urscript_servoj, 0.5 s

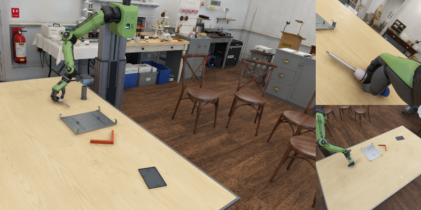R joints -34 48 80 -47 105, 206 -591 777, 1 -5 -100, 21 -98 5, 26, tips 15 27 124, 23 68 125, 6 68 124, -10 42 56. Torso joints 825. Base. Camera 2029 -1267 1657, -68 61 -40, 61 78 15
servoj([-0.5891, 0.8399, 1.3914, -0.8244, 1.8385])
rq_move(187)
set_thumb([0.015, 0.027, 0.124])
set_index([0.023, 0.068, 0.125])
set_middle([0.006, 0.068, 0.124])
set_ring([-0.010, 0.042, 0.056])
set_torso([0.825])
set_base([0.000, 0.000, 0.0000])

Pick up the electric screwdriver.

servoj([-0.6927, 0.9299, 1.5177, -0.8825, 1.9546])
rq_move(226)
set_thumb([0.018, 0.054, 0.114])
set_index([0.022, 0.054, 0.121])
set_middle([0.006, 0.054, 0.119])
set_ring([-0.010, 0.043, 0.056])
set_base([0.000, 0.000, 0.0001])
